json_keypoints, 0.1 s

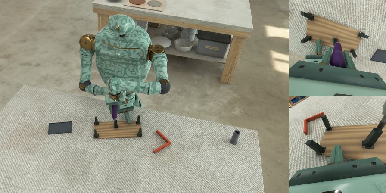R 419 144 22, 70 49 -52, 57 -82 0, 0. L 492 65 164, 0 0 -100, 39 -92 0, 35. Base. Camera 1794 446 1441, -75 -12 -65, -21 98 7
{"right": {"points": [335.3, 84.6, 84.2, 413.6, 151.8, 22.0, 425.0, 135.4, 21.9]}, "left": {"points": [491.7, 65.3, 284.4, 502.8, 40.1, 164.4, 481.2, 90.7, 164.4]}, "base": [0.0, 0.0, 0.000]}

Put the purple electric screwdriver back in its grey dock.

{"right": {"points": [335.8, 83.8, 83.5, 413.5, 150.4, 20.1, 425.0, 133.9, 20.1]}, "left": {"points": [494.4, 64.1, 310.3, 503.6, 43.7, 190.3, 486.0, 85.1, 190.4]}, "base": [0.0, 0.1, 0.000]}
